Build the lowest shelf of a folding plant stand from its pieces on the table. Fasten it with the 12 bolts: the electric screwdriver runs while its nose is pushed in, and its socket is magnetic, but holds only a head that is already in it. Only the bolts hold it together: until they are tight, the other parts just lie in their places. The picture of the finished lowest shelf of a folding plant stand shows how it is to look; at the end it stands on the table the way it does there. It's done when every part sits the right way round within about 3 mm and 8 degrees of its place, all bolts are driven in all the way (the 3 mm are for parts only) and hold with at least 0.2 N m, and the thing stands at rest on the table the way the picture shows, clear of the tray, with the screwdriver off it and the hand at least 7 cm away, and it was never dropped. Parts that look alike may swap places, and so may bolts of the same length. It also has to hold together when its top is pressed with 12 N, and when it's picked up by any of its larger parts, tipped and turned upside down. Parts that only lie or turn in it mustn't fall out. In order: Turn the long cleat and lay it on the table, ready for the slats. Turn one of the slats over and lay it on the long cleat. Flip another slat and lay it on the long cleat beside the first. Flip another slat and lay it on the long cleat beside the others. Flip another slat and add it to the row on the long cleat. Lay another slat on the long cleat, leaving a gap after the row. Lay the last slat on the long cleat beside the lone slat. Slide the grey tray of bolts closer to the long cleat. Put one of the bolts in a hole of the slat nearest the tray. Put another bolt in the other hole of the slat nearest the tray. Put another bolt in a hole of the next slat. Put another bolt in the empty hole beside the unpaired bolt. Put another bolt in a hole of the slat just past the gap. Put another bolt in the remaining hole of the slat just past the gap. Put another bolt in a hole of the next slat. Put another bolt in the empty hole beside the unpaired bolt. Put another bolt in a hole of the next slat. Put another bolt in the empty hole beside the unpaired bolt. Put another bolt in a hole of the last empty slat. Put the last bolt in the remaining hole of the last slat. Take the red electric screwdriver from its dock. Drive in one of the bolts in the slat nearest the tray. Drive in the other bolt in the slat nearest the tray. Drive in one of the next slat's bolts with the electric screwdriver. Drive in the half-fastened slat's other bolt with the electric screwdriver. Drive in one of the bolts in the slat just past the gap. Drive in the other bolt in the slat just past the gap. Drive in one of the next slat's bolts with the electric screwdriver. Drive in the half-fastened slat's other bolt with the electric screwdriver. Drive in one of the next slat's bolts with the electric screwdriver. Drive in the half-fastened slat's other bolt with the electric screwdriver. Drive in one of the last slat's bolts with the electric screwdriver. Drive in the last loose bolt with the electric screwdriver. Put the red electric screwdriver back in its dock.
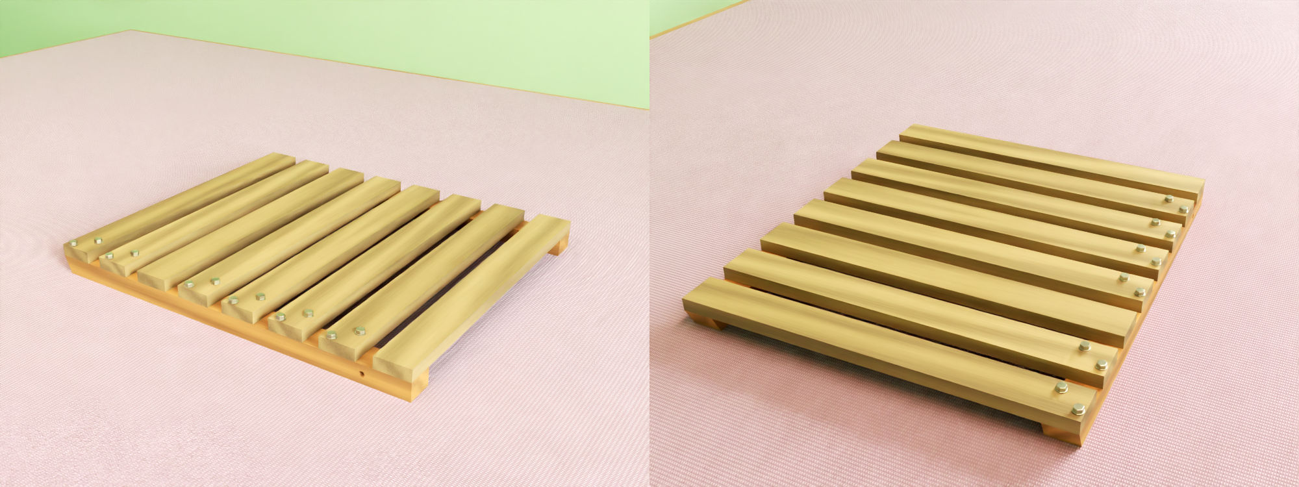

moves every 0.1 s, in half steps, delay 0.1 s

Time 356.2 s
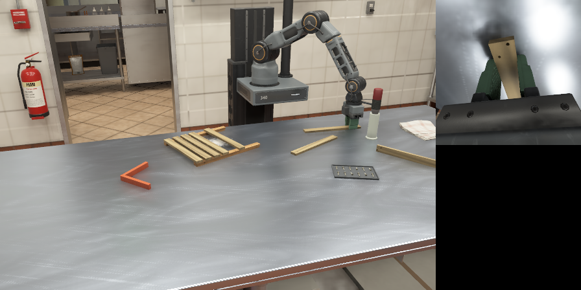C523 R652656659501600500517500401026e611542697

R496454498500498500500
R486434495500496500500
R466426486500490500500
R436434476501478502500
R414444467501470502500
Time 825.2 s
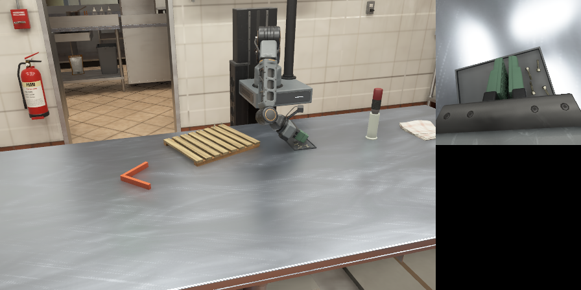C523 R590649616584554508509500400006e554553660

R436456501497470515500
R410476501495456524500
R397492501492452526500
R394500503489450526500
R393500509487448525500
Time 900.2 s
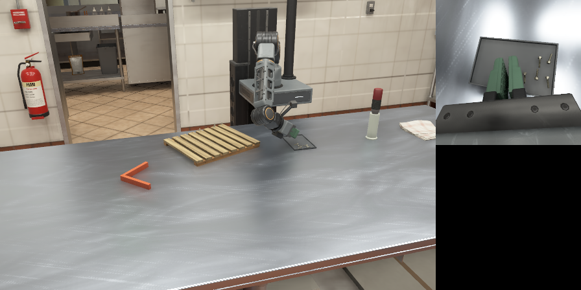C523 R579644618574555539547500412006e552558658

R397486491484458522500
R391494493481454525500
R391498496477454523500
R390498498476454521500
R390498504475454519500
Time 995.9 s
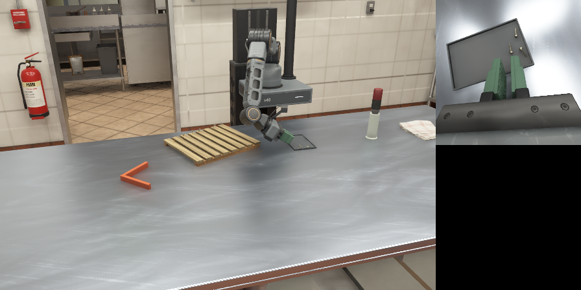C523 R575648609585553502503500400011e545556660

R546504498500488500500
R533506497500492500500
R519510498
R507512500
R503508500500508500500
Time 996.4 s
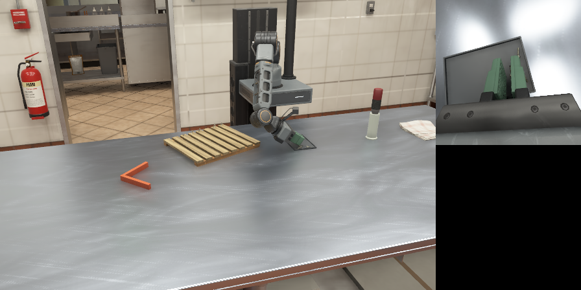C523 R584650609584553508510500400011e551559658

R504504502500516500500
R504502505498522501500
R504502505500524500500
R502500503500522500500
R504500502500518500500
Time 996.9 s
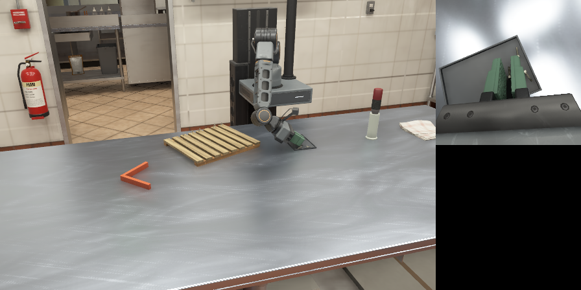C523 R585651609584554494493500400011e551555659

R503494500500504500500
R500488500500490500500
R490488500500488500500
R480492500500492500500
R463494501500496500500
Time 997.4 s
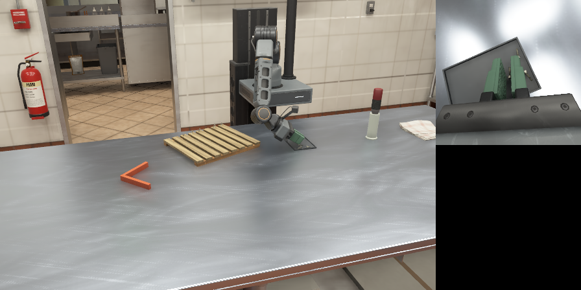C523 R584649609584554495494500400011e551553660

R448496502
R451496502
R463496501
R478498501
hold
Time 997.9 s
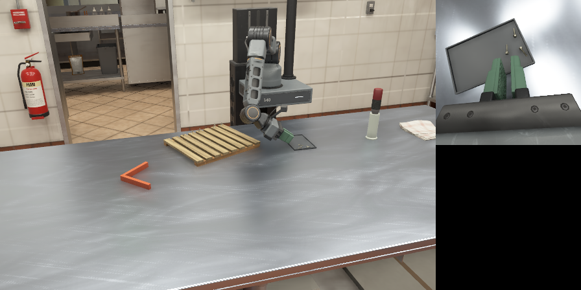C523 R573648610584554495495500400011e545554661

R500500500
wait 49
R503500500
R517500499500502500500
R532502498500504500505
R546504500500506500500
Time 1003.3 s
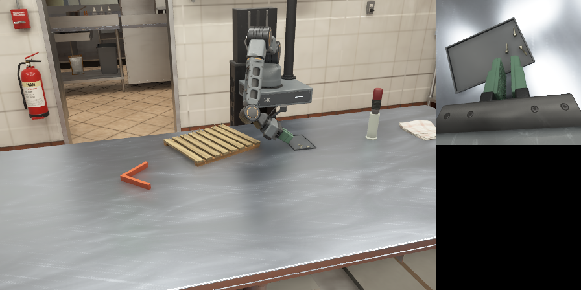C523 R574648610584554495494500400011e545554661

R548506501500506500500
R540510500500506500500
R527514499500504500497
R514516499
R504516499
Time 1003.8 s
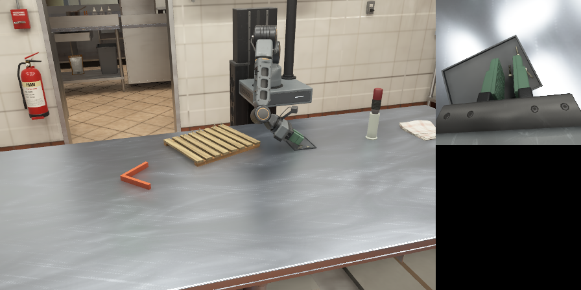C523 R585650610584554491489500401016e551553660

R500510500500500500507
hold
R500504500501500502487
hold
R501504502500500500500
hold
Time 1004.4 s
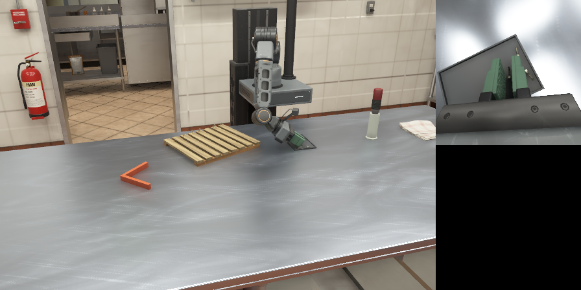C523 R586652609584554491489500401011e551554660

hold
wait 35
R500498500
R497484500
R490464500501498502500
R478446501500494503500
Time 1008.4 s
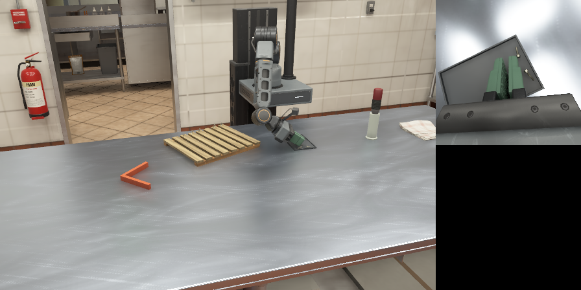C523 R585651609584554491489500401006e551553660

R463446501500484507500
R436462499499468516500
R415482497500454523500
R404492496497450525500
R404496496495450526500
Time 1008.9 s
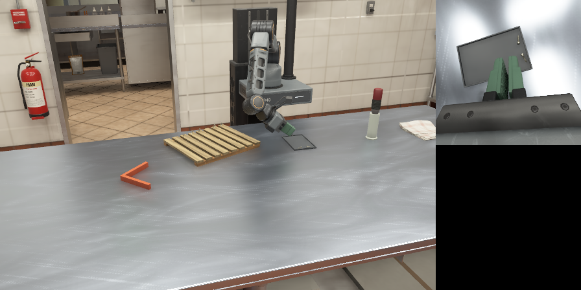C523 R572640609578562508511499401006e547549663

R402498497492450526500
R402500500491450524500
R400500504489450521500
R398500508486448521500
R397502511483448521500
